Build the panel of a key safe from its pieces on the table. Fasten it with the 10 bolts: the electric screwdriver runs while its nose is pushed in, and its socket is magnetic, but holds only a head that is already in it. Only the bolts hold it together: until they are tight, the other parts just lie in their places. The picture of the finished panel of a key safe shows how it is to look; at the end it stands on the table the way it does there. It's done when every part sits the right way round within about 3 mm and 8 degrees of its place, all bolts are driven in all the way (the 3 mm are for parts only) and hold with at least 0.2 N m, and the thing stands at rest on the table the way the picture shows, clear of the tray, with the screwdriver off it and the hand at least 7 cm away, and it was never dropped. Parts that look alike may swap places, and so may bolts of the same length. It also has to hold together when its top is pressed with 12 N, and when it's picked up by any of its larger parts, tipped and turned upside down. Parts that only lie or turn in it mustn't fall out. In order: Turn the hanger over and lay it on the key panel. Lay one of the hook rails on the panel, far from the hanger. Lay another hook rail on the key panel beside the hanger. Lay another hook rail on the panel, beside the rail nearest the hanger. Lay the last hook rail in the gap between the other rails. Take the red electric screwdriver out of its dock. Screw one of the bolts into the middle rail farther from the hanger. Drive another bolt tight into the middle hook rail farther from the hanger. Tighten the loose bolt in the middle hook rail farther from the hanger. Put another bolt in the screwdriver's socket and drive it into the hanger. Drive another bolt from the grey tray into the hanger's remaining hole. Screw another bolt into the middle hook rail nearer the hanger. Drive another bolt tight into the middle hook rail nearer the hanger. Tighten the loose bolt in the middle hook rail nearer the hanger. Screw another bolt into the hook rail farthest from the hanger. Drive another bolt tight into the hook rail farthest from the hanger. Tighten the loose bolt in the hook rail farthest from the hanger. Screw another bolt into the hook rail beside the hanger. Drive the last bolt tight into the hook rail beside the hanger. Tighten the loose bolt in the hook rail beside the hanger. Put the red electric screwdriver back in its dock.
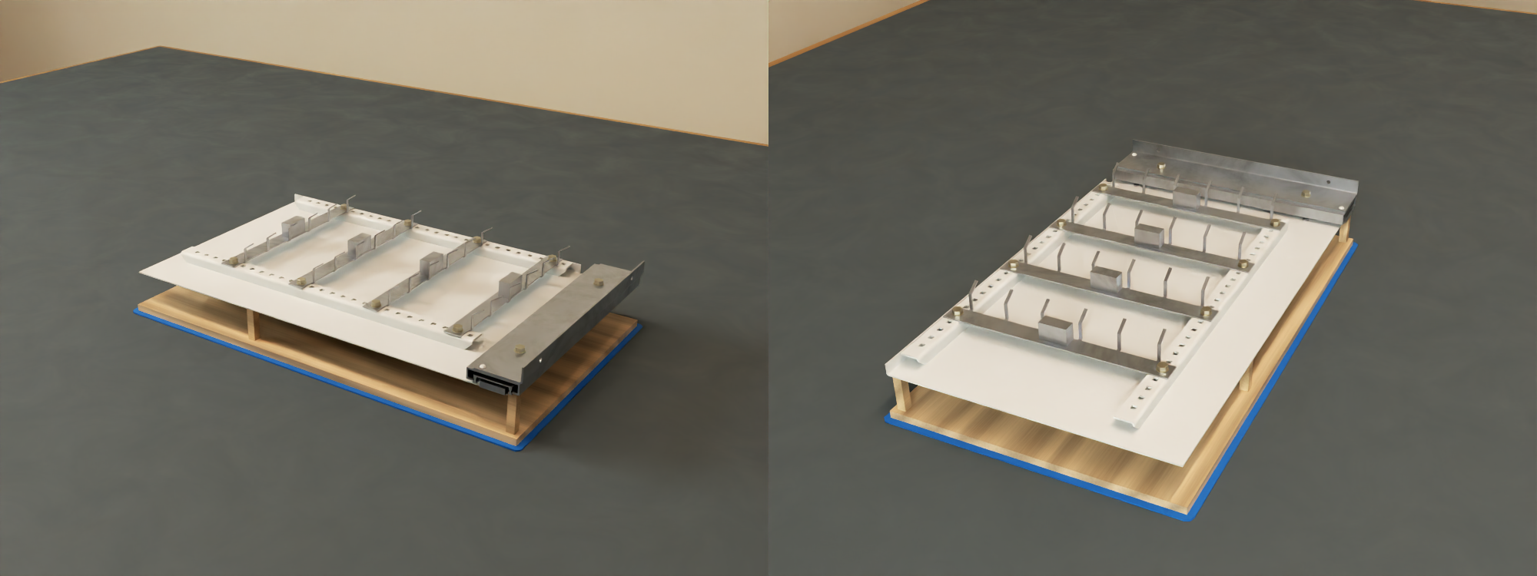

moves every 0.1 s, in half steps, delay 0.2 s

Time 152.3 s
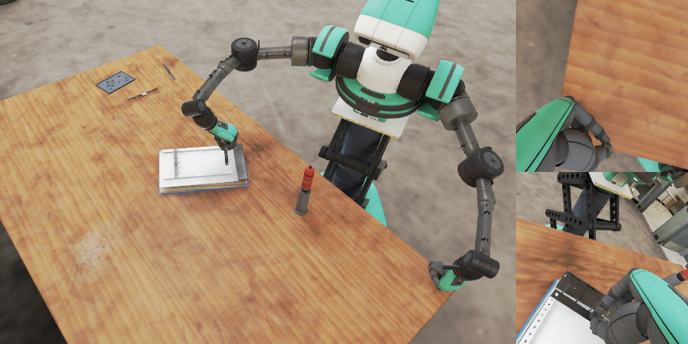C547 R485751511499600500599501512000t516536624i516555626m506544564r490542557l479541552e498696577 L647764404495556583497417556000t515459624i516447625m506456570r490459562l479460557e678708456

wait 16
R501502499500498500500
R501512499
R504526499500496500500
R504540499499494501500i501493497e500504494
R504546499499494501500
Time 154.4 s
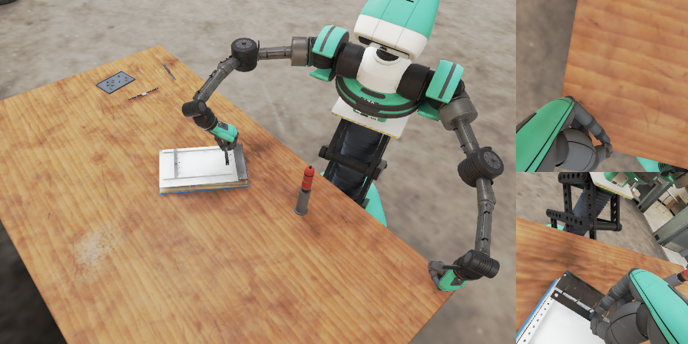C547 R485751511499600500599501512000t515536624i516555626m506544564r490542557l479541552e498697577 L647763404495556583497417556000t515459624i516447625m506456570r490459562l479460557e678708456

R503536500
R500524500
hold
R500502500
Rt501506499
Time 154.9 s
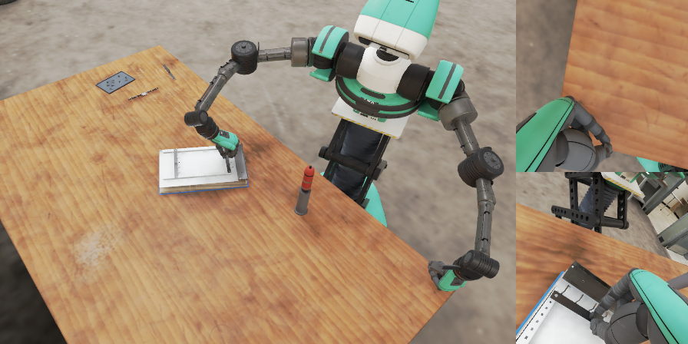C547 R486760511498600500599502516000t515536624i516554625m506544564r490542557l479541552e498698575 L647763404495556583497417556000t515459624i516447625m506456570r490459562l479460557e678708456

hold
hold
Rt501506498
hold
hold
